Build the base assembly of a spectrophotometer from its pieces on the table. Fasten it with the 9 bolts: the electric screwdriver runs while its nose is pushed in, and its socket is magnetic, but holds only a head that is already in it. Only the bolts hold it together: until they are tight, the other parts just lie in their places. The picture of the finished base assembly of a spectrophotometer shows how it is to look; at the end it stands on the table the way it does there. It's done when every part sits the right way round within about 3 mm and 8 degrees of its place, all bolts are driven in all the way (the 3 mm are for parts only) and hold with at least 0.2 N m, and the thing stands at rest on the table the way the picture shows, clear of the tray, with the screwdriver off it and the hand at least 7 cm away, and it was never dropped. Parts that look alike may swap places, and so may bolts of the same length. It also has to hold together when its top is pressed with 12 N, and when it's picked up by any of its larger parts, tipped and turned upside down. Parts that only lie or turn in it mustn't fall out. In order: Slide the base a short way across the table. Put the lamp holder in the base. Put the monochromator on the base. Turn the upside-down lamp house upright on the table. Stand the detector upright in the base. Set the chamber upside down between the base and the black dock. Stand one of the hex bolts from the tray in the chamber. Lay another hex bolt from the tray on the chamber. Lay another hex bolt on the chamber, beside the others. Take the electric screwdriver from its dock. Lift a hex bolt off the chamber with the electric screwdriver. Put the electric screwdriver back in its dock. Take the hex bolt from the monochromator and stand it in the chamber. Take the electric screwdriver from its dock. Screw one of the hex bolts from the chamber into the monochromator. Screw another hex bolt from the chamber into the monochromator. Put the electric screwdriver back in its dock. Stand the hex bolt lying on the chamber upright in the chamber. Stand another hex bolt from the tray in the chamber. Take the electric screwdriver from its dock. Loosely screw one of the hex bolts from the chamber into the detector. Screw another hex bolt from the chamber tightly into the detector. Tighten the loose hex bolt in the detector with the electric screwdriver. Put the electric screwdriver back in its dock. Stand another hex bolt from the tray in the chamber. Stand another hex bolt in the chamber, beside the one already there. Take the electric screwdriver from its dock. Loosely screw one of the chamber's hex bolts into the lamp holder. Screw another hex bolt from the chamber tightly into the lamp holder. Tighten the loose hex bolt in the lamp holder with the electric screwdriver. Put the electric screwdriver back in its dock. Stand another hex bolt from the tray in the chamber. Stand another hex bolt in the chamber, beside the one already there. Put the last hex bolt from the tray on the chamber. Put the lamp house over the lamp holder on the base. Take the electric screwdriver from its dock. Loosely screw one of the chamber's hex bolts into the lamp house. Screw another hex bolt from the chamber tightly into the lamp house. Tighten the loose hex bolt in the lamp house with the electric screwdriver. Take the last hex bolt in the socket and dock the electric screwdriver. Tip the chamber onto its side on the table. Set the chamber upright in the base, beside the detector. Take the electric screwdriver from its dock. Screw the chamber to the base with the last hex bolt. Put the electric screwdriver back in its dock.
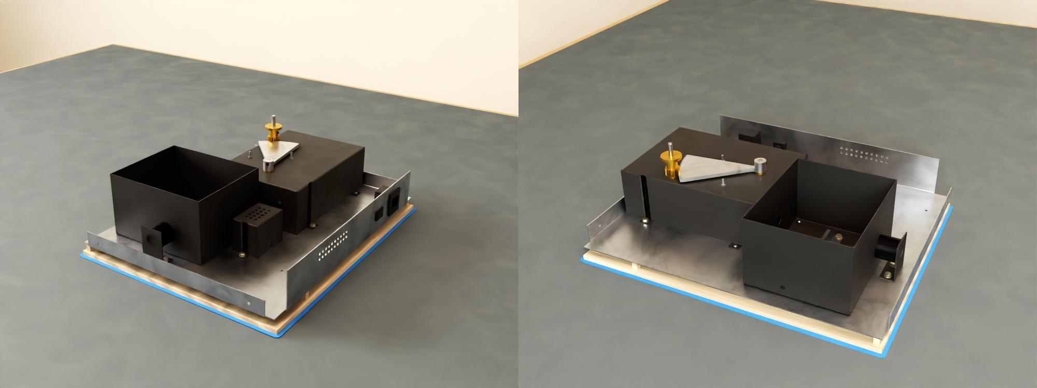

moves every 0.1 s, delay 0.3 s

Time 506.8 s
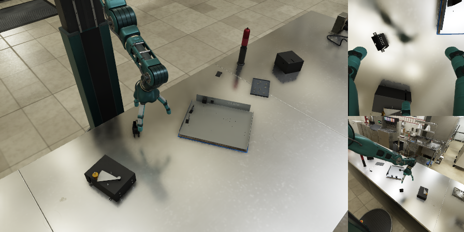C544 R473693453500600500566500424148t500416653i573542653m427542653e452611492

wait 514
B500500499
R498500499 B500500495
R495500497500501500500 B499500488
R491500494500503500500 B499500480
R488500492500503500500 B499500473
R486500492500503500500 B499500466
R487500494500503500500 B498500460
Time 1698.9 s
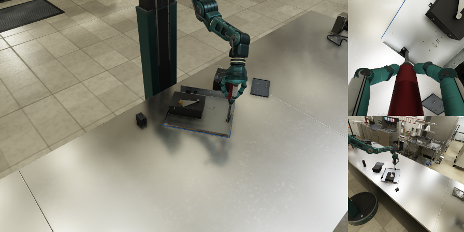C544 R564693481501600499512501599028t500478652i521512651m481511652e537630559

Rt501527485i475473480m524478482
Rt501527485i475473480m524478482
Rt501527485i475473480m524478482
Rt501527485i475473480m524478482
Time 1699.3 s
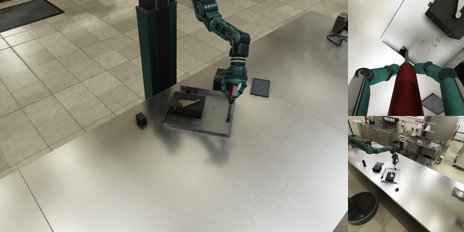C544 R564693481500600499513501599028t500478652i521512651m481511652e537630559

Rt501527485i475473480m524478482
R501499500t501527485i475473480m524478482
Rt501527485i475473480m524478482
R500498500500500499500t501527485i475473480m524478482
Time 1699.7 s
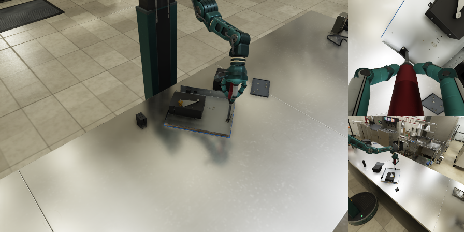C544 R564693481500600499513501599028t500478652i521512651m481511652e537630559

Rt501527485i475473480m524478482
Rt501527485i475473480m524478482
Rt501527485i475473480m524478482
Rt501527485i475473480m524478482
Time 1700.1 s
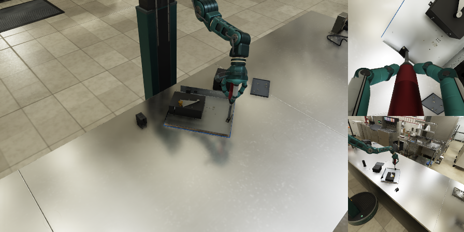C544 R564693481501600499513501599028t500478652i521512651m481511652e537630559

Rt501527485i475473480m524478482
Rt501527485i475473480m524478482
R500500501t501527485i475473480m524478482
Rt501527485i475473480m524478482
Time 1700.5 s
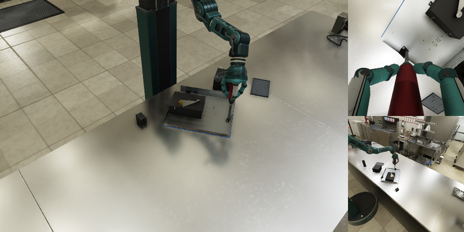C544 R564693481501600499513501599028t500478652i521512651m481511652e537630559

R500501501t501527485i475473480m524478482
R500501501t501527485i475473480m524478482
Rt501527485i475473480m524478482
Rt501527485i475473480m524478482
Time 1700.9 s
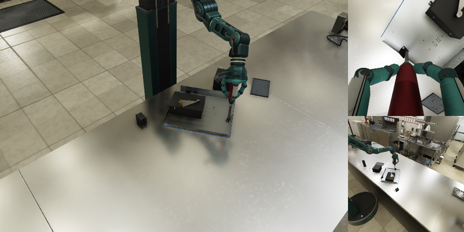C544 R564694481501600499513501599028t500478652i521512651m481511652e537630559

R500501500t501527485i475473480m524478482
Rt501527485i475473479m524478482
Rt501527485i475473480m524478482
Rt501527485i475473480m524478482
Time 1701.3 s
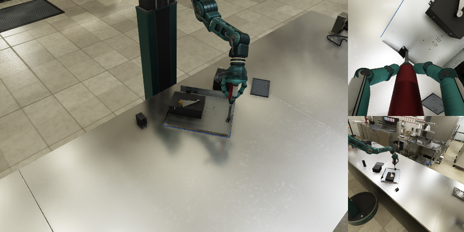C544 R564694481501600499513501599028t500478652i521512651m481511652e537630559

Rt501527485i475473480m524478482
Rt501527485i475473479m524478482
Rt501527485i475473479m524478482
Rt501527485i475473479m524478482
Rt501527485i475473479m524478482
Rt501527485i475473479m524478482
Rt501527485i475473479m524478482
Rt501527485i475473479m524478482
Rt501527485i475473479m524478482
Rt501527485i475473479m524478482
Rt501527485i475473479m524478482
Rt501527485i475473479m524478482
Rt501527485i475473479m524478482
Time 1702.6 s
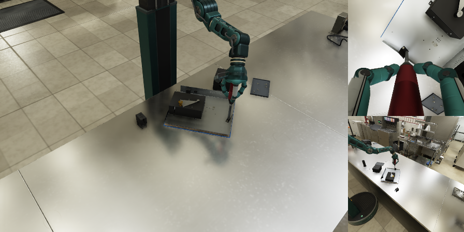C544 R564694481501600499513501599028t500478652i521512651m481511652e537630559

Rt501527485i475473479m524478482
Rt501527485i475473479m524478482
Rt501527485i475473479m524478482
Rt501527485i475473479m524478482
Rt501527485i475473479m524478482
Rt501527485i475473479m524478482
Rt501527485i475473479m524478482
Rt501527485i475473479m524478482
Rt501527485i475473479m524478482
Rt501527485i475473479m524478482
Rt501527485i475473479m524478482
Rt501527485i475473479m524478482
Rt501527485i475473479m524478482
Rt501527485i475473479m524478482
Rt501527485i475473479m524478482
Rt501527485i475473479m524478482
Rt501527485i475473479m523478482
Rt501527485i475473479m523478482
Rt501527485i475473479m523478482
Rt501527485i475473479m523478482
Rt501527485i475473479m523478482
Rt501527485i475473479m523478482
Rt501527485i475473479m523478482
Rt501527485i475473479m523478482
Rt501527485i475473479m523478482
Rt501527485i475473479m523478482
Rt501527485i475473479m523478482
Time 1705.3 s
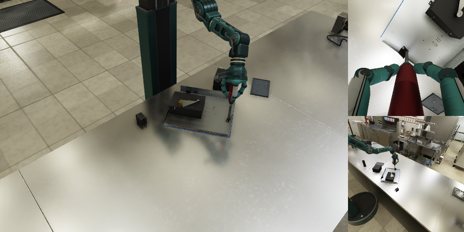C544 R564694481501600499513501599028t500478652i521512651m481511652e537630559

Rt501527485i475473479m523478482
Rt501527485i475473479m523478482
R501500500t501527485i475473479m523478482
R501499500t501527485i475473479m523478482
R500499500t501527485i475473479m523478482
R499499500t501527485i475473479m523478482
R498498500t501527485i475473480m523478482
R497498501t501527485i475473480m523478482
Ri475473479m523478482
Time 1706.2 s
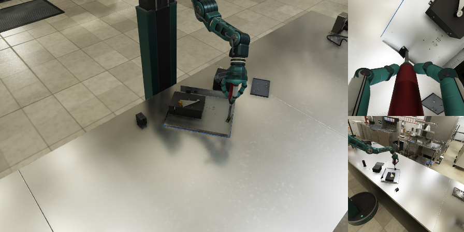C544 R564694481501600499513501599028t500478652i521512651m481511652e537630559

R500498500i475473479m523478482
Ri475473479m523478482
Ri475473479m523478482
Ri475473479m523478482
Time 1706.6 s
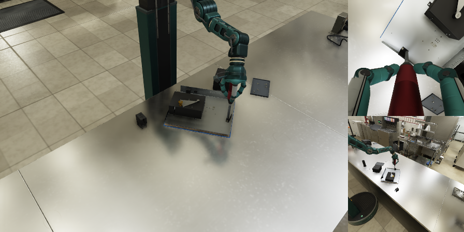C544 R563694482501600499513501599028t500478652i521512651m481511652e536631559

Ri475473479m523478482
Ri475473479m523478482
Ri475473479m523478482
Ri475473479m523478482
